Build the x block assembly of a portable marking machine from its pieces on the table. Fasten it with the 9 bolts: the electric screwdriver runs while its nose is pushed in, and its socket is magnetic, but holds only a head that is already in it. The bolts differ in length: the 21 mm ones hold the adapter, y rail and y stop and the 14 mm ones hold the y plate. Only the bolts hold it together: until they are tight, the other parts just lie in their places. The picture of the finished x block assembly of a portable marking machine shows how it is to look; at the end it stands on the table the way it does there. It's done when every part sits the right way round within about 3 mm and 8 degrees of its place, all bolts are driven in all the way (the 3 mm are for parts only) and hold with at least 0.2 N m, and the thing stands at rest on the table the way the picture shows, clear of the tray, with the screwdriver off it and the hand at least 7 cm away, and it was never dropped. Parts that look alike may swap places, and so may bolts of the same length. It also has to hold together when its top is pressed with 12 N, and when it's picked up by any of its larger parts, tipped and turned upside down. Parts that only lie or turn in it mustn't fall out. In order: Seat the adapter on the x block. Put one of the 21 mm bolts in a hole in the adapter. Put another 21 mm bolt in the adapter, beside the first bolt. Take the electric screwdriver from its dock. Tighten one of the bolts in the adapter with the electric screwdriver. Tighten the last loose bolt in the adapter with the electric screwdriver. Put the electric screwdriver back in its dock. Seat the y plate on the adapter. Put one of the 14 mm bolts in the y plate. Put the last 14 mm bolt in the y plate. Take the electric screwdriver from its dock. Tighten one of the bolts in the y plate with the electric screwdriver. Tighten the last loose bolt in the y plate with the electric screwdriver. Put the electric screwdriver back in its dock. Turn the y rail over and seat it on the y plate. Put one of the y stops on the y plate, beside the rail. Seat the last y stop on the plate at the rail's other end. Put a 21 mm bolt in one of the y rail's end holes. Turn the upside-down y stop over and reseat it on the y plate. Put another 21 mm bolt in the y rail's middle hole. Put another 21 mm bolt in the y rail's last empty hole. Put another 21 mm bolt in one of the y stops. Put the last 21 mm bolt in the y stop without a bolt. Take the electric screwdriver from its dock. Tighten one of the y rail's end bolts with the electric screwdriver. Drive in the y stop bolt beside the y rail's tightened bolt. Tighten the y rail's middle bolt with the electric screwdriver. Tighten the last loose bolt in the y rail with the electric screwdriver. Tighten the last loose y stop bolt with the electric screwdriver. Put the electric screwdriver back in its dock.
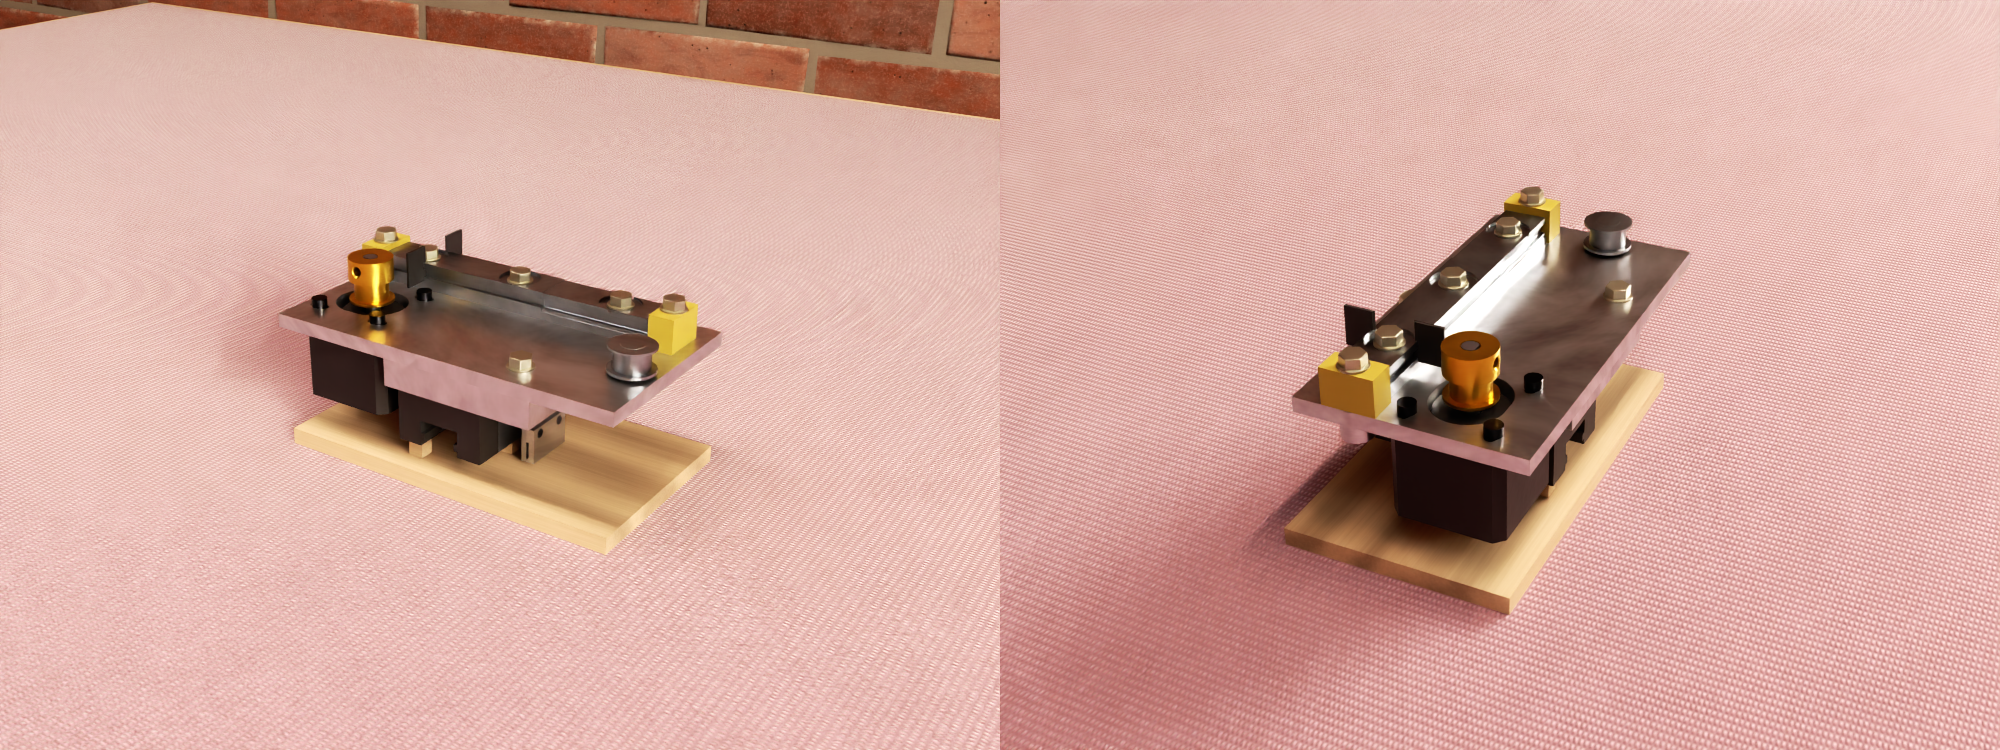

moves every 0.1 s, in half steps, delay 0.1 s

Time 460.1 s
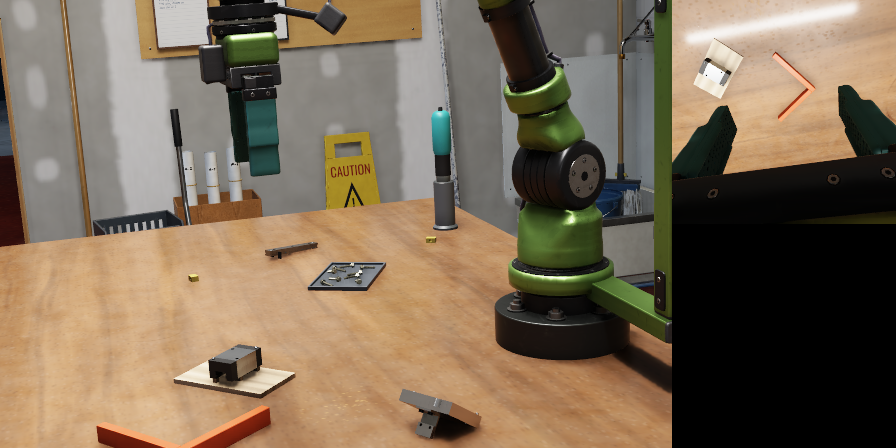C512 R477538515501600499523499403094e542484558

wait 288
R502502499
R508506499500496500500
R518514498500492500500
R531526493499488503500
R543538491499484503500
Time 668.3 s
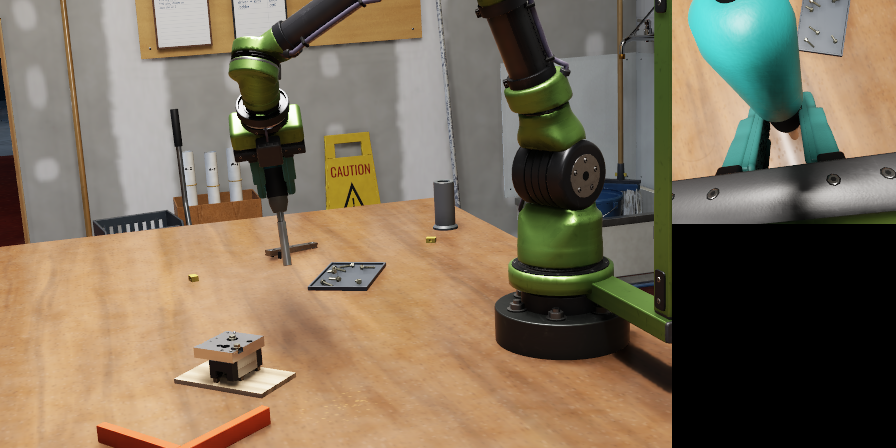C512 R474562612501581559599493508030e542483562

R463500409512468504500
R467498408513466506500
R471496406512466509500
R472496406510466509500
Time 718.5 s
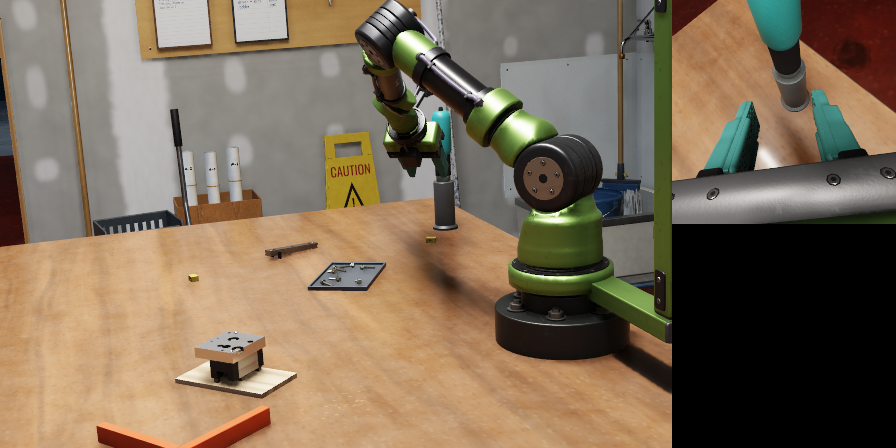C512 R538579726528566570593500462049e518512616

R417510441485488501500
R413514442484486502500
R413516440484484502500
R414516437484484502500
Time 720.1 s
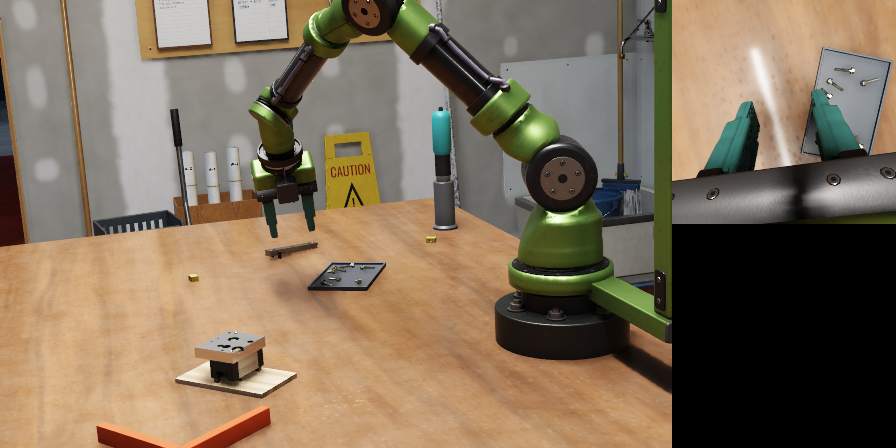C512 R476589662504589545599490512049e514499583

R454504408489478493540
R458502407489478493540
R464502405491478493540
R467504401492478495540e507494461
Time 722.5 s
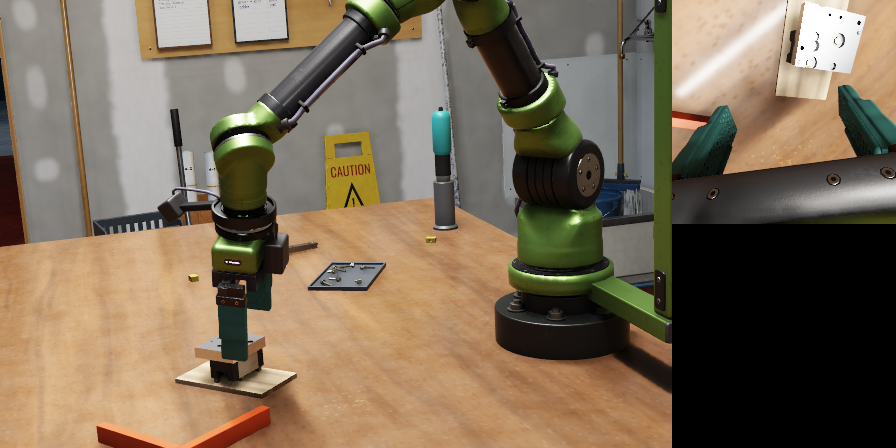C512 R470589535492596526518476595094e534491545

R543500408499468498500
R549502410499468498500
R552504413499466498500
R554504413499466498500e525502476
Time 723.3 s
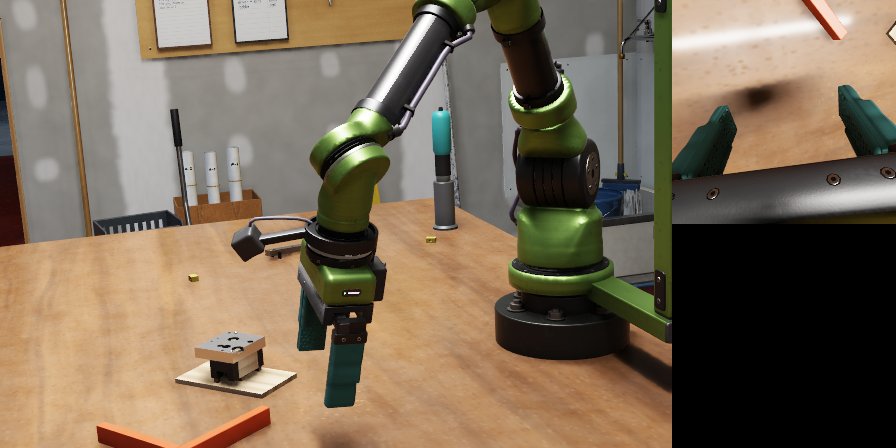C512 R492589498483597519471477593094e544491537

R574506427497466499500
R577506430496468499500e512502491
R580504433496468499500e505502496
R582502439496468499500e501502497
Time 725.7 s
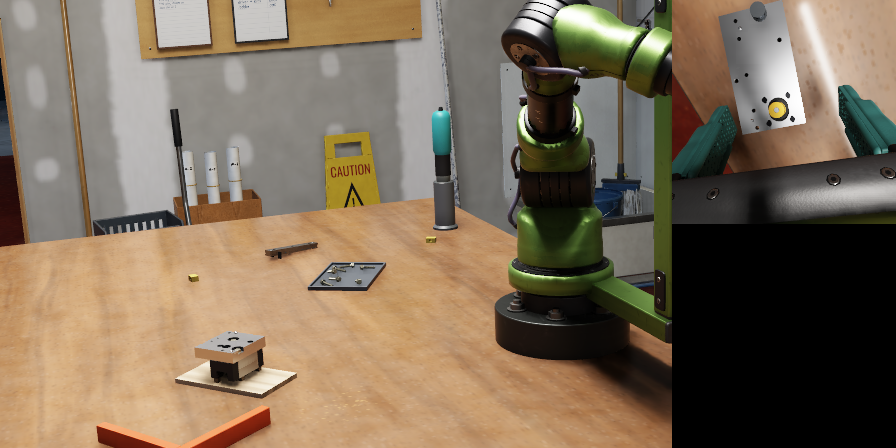C512 R609593452500597475400500500094e552509513

R517500500
hold
hold
R500500500
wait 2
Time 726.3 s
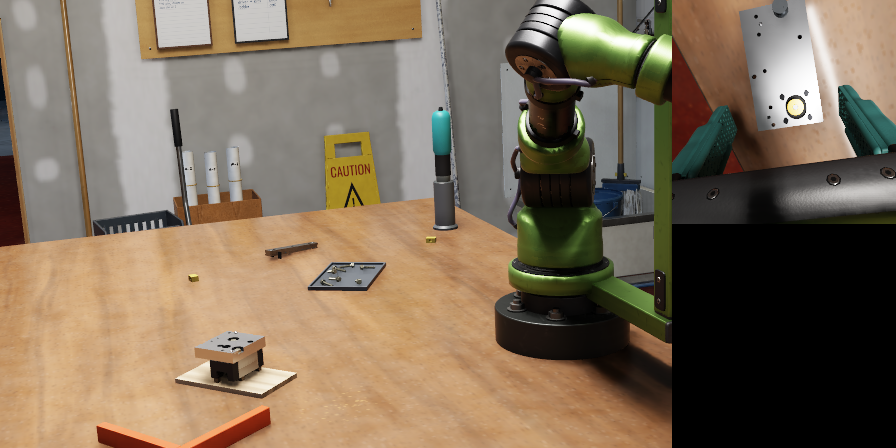C512 R612593452501596473400501498094e552512511

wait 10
R500502500
R499506496
R499512492e496518489
R500518489
R502524487e498526484
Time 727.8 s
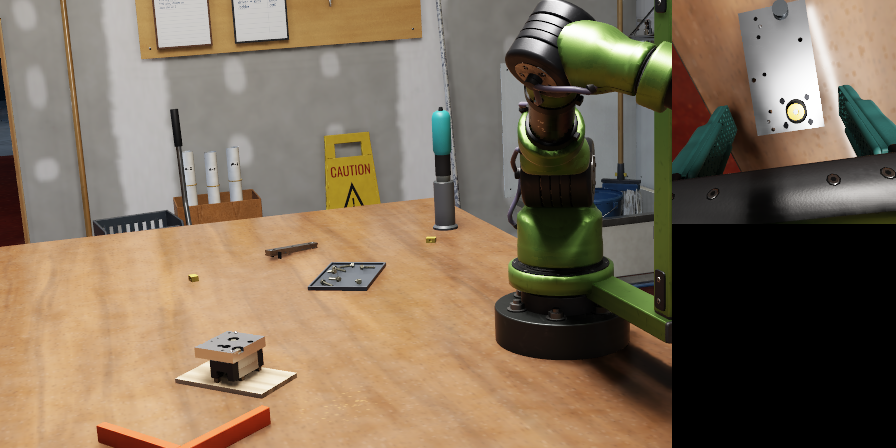C512 R612594451501596474400501498094e552513510

R501530485
R501530485e498532482
R500530489e496534482
R499526492
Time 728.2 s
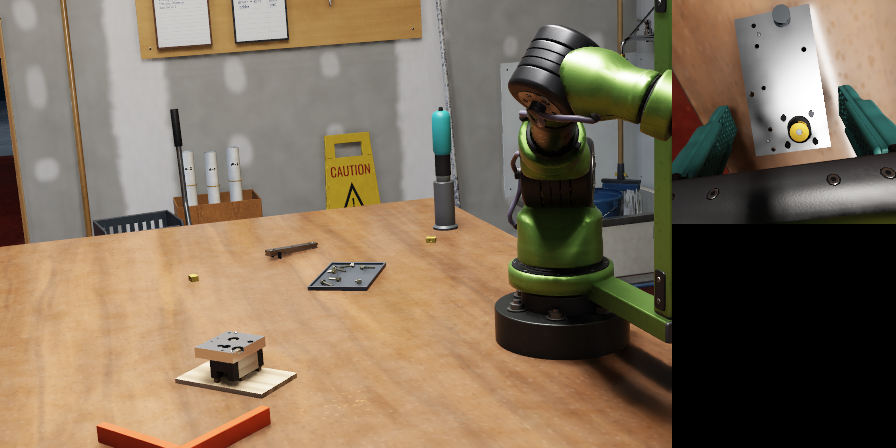C512 R612600448501596474400501497094e552519507

R500522494
R501516496
R501512496
R499506498
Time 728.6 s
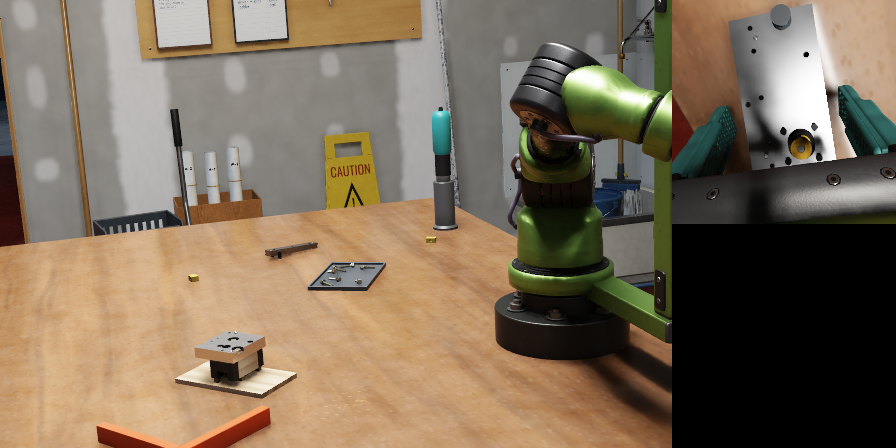C512 R612605447501596474400501498094e552523504

hold
R500500500
R500500500500500500460
R500500500500500500460
R500500500500500500460
hold
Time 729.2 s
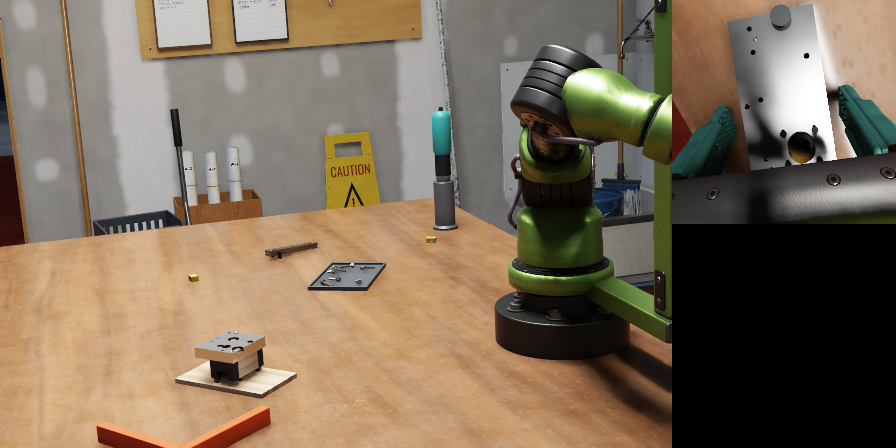C512 R612605447501596474400501498094e552523504

R500500500500500500460
R500500500500500500490
R500500500500500500490
R500500500500500500490
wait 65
R502492499e498502501
R500482500
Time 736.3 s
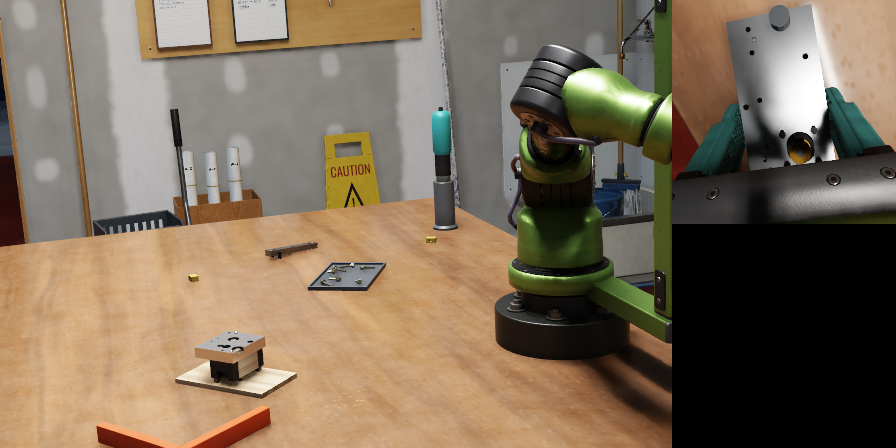C512 R612605447501596474400501498072e552523504

R496466501498502501500
R487452505498506501500
R472446510498512501500
R454450514498518501500
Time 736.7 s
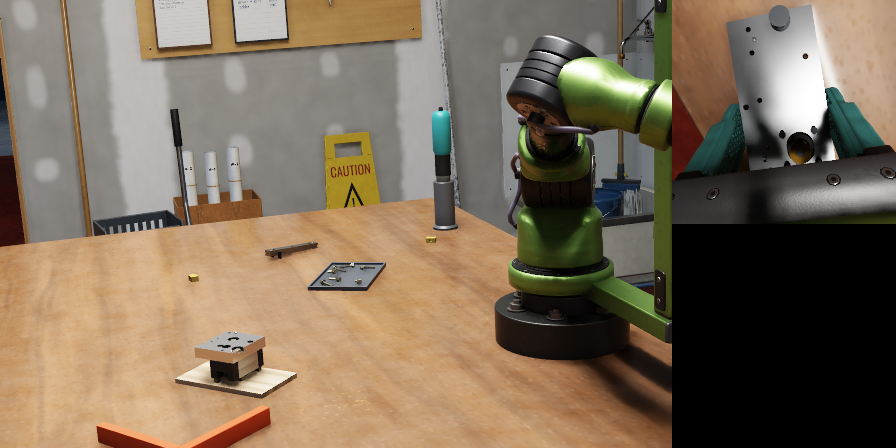C512 R611600447500596473400500500072e551520506

R433460520499526503500e461466533
R418472525499530503500
R409478531499534503500
R405480536497536503500
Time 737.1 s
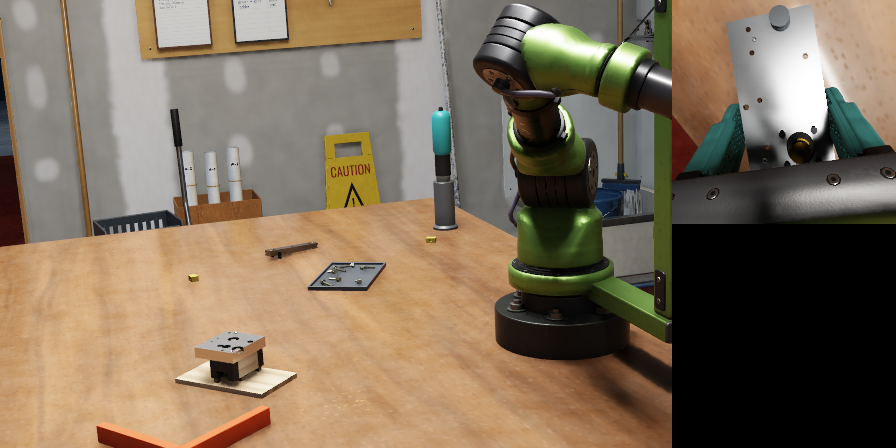C512 R598591451494596473401499517072e543513513

R404482541497536503500
R405486543499536503500e458470555
R407486544499536503500
R410488545497536503500
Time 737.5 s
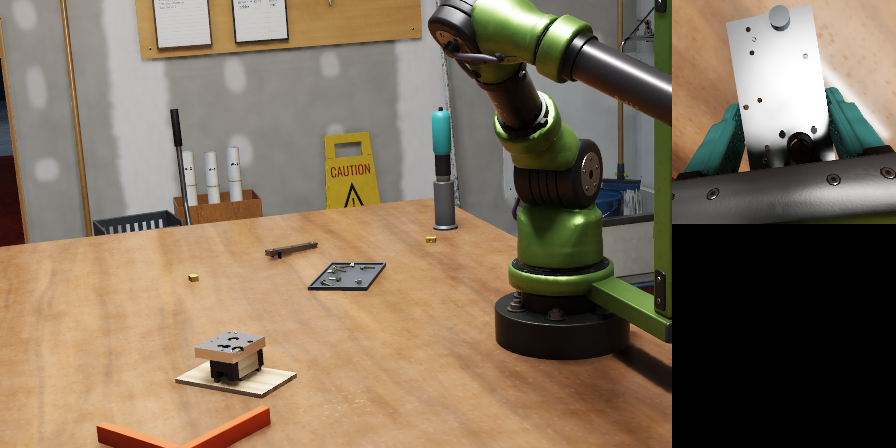C512 R577588459485595474409498542072e534505525

R410488545497536503500
R413490546499538503500
R411490549499538504500e480478556
R411490553498536505500
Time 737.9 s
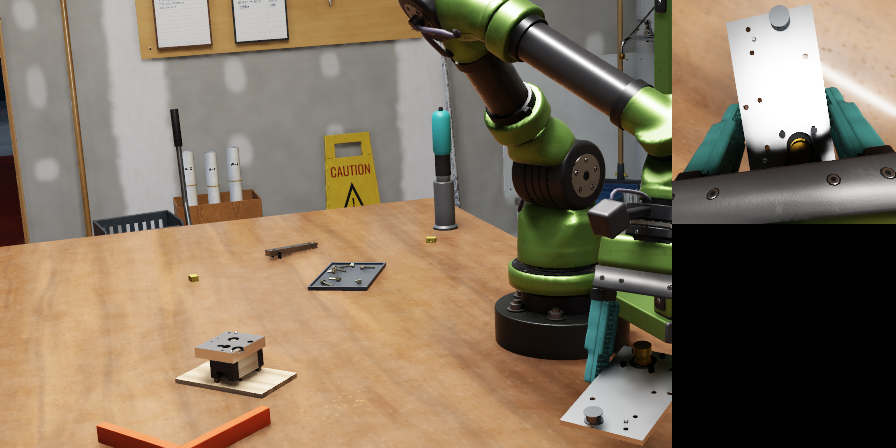C512 R558586469477595477424497565072e528498537

R410490556498536505500
R410490556499536503500
R411490553499536503500
R411492553498536505500e496486553
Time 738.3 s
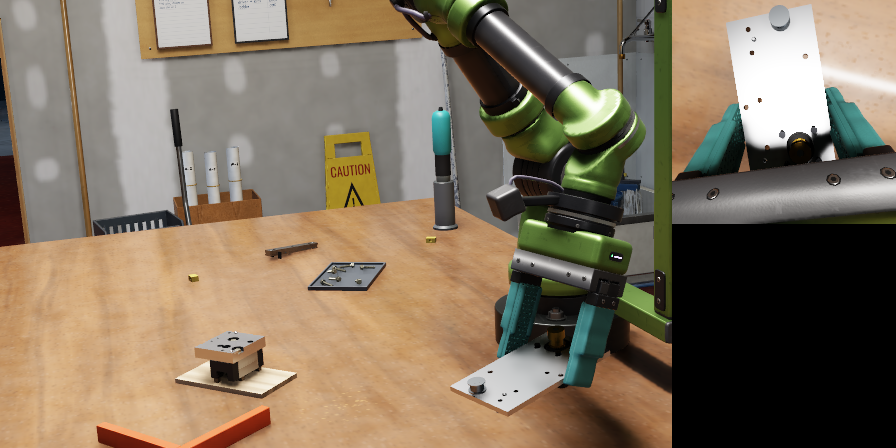C512 R539584480469594483444497583072e525494551

R414492556498536507500
R415494560499536504500
R417496564499536504500
R417498566498536505500e505492543
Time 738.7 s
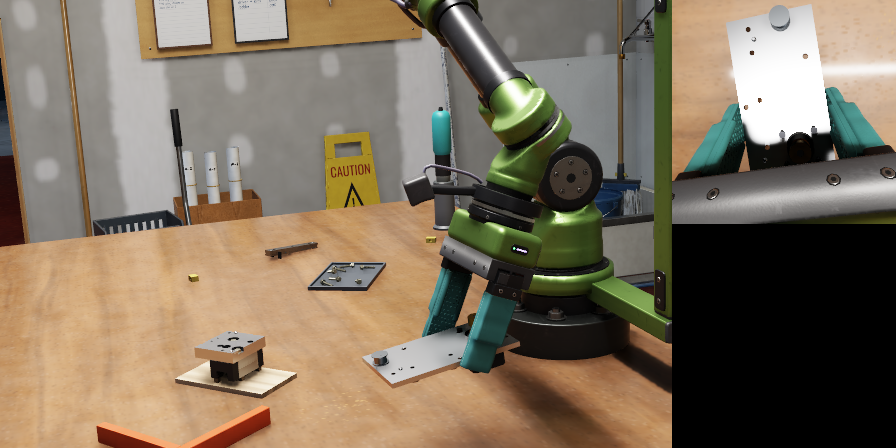C512 R520583492463592491469497595072e525491562

R421498564498538505500
R421498564500538506500
R422498566500538506500
R424500566500536506500
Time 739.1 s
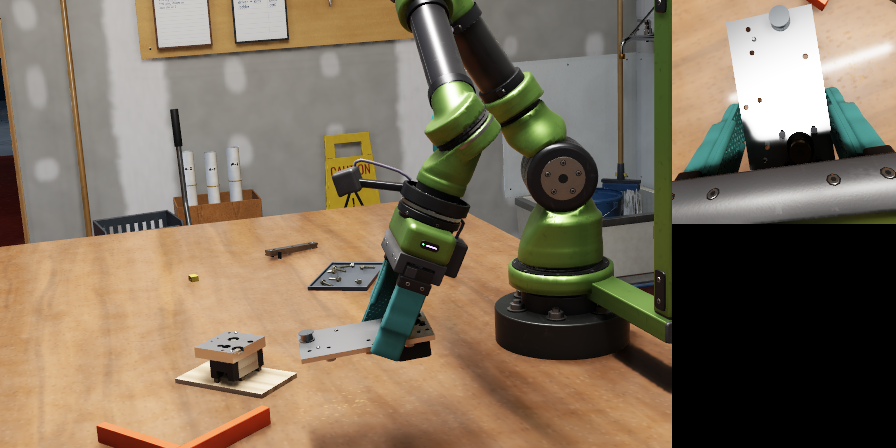C512 R503583506459591501496497600072e526489571

R424502568500538506500e494504525
R427502569500538506500
R428506571498538507500
R430510570498536507500
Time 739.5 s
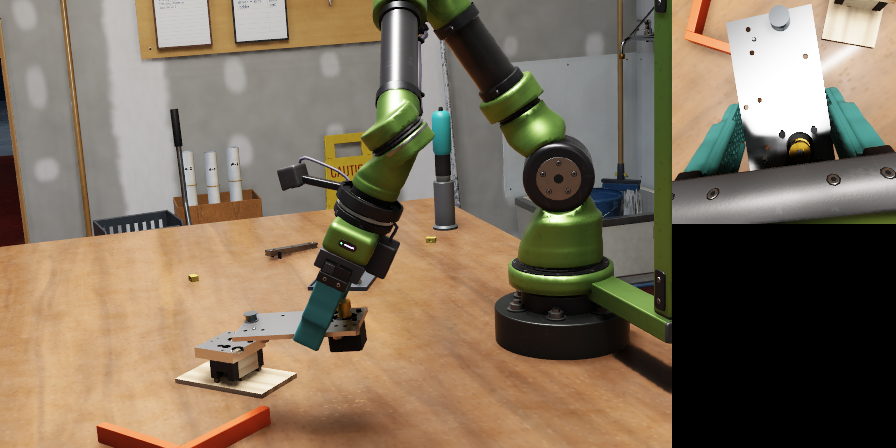C512 R486584520457589513524497597072e525490576

R438510565500534506500
R448506555501530504500
R461504539501522504500
R475502526501514504500e488508509
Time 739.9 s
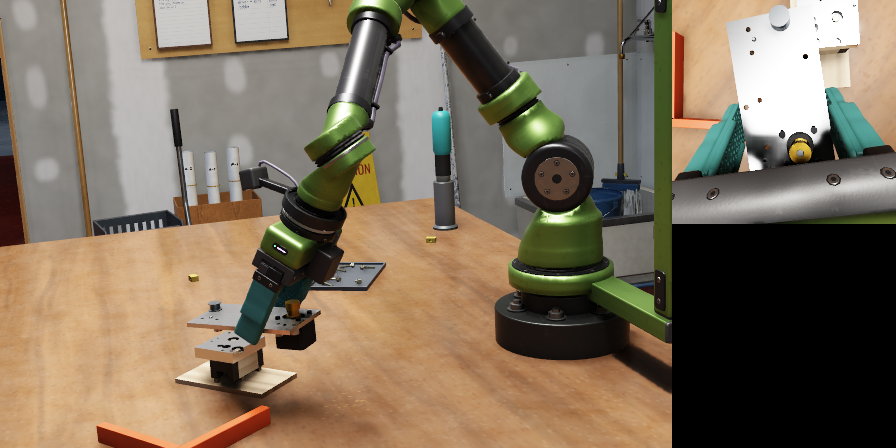C512 R473586534458588523547499588072e523491578

R490500512501506502500
hold
hold
hold
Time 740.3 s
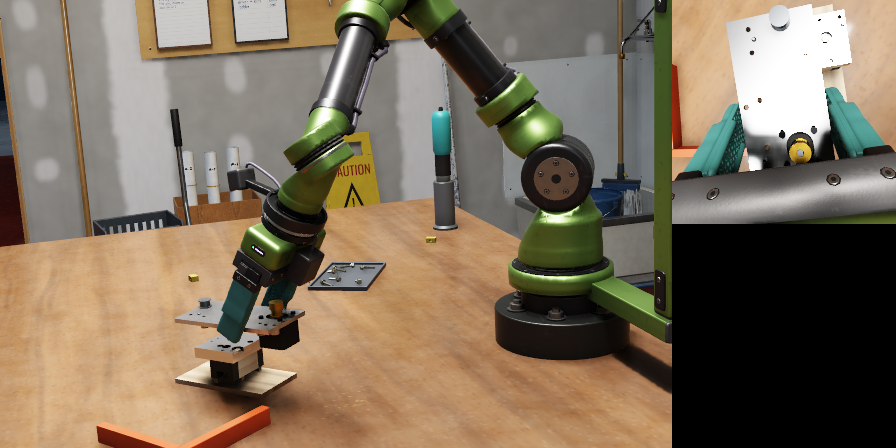C512 R469587537459587526553499585072e521493580

hold
R500498500
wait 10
R499498503
R495498510
R494500524
R489502536501500502500
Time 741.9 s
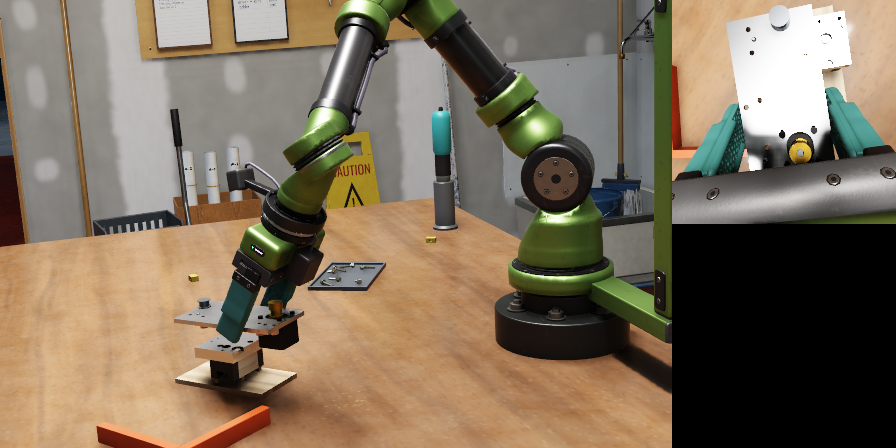C512 R469587538459587526553499585072e521493580

R488504545
R487504552
R488506549
R491512539
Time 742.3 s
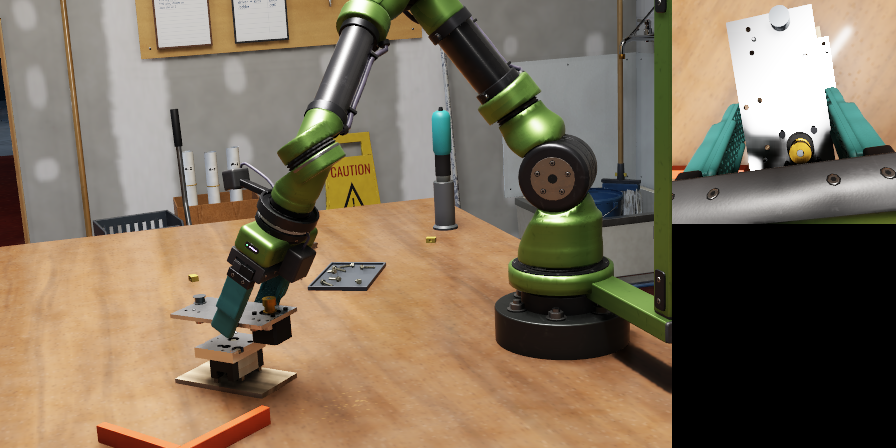C512 R466588547458587526553500585072e523492585

R495516527
R497522516
R498524507
R501522502e481514505
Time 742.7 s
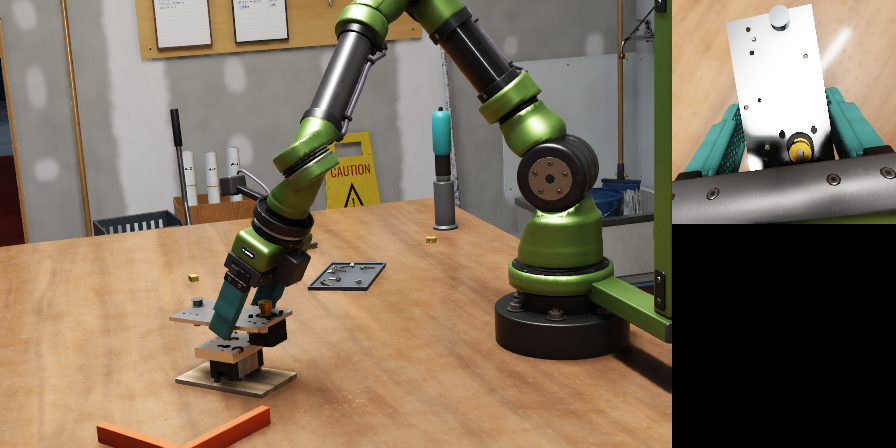C512 R465592553458587526553500585072e523492587

R502516499
R502510499
R501506497
hold
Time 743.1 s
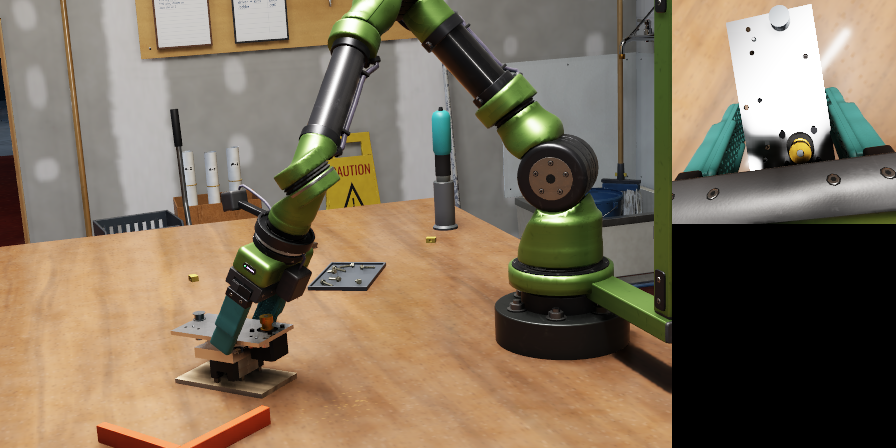C512 R465596554459587526553500585072e520495588

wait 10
R500498500
R499500503
R499504503
R499504503
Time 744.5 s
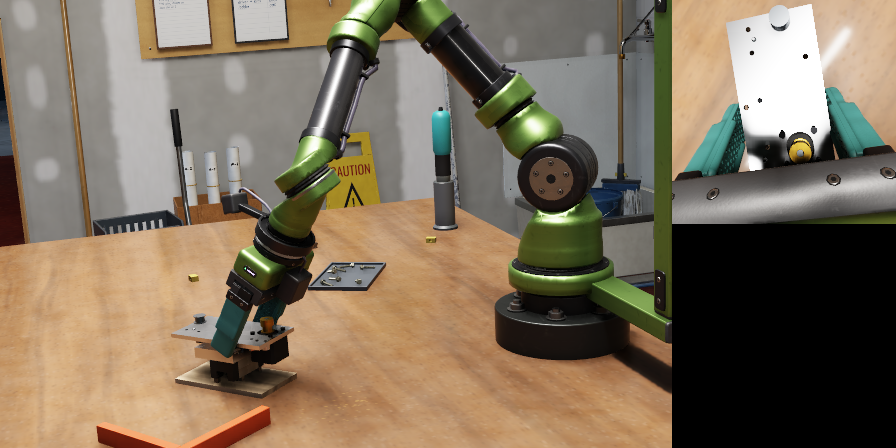C512 R465597554459587526553500585072e519495588

R500504500
R500506500
hold
hold
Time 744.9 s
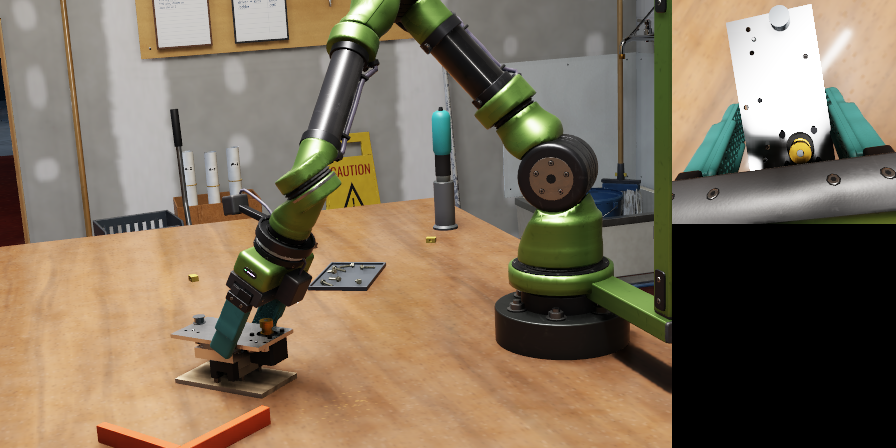C512 R465597554458587526553500585072e519495588

R500504500499500498500
hold
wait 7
Re529468432
hold
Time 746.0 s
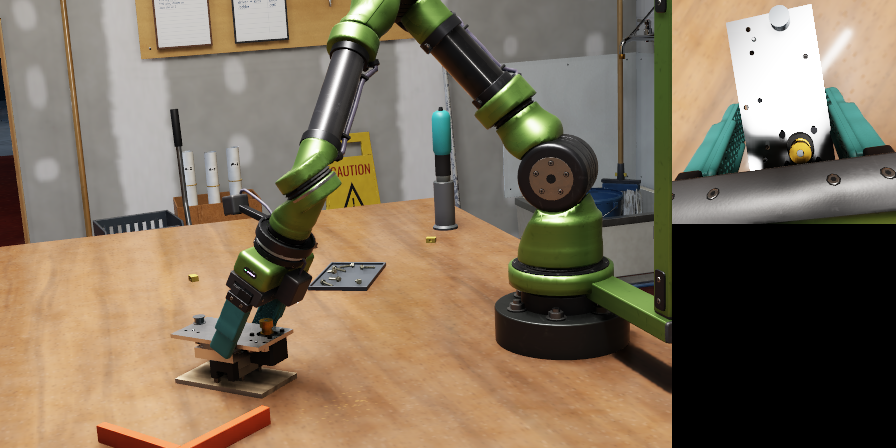C512 R465597554458587526553500585071e519495588

R500502500
hold
R500500500
R502498499
hold
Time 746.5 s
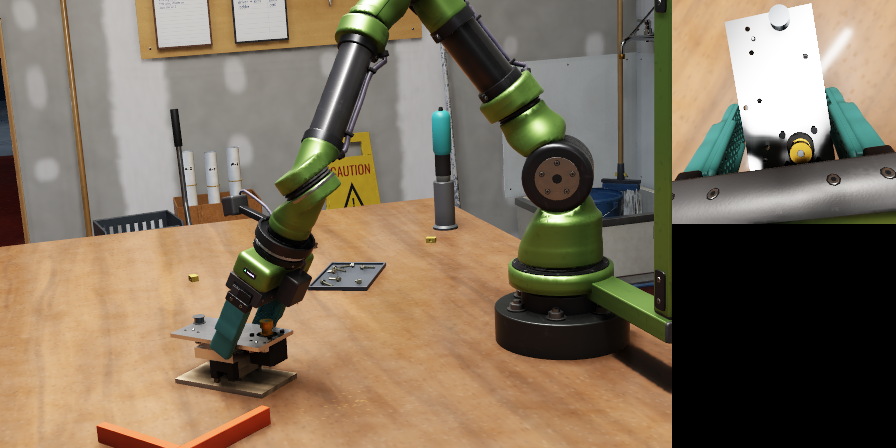C512 R465597554458587526553500585072e523491579

R502502499
hold
R500504500
hold
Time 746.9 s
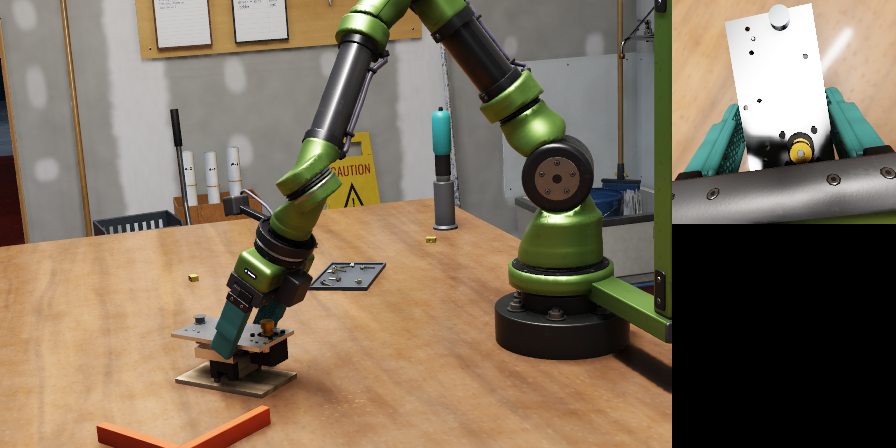C512 R465597554458587526553501585072e524491579

hold
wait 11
Re522484443
hold
hold
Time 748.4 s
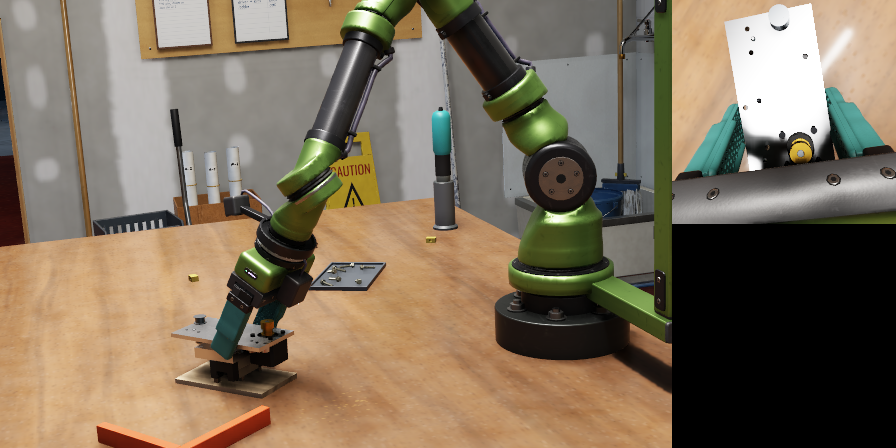C512 R465598554458587526553501585072e526489575

R500500500
R500498500
R501498502
hold
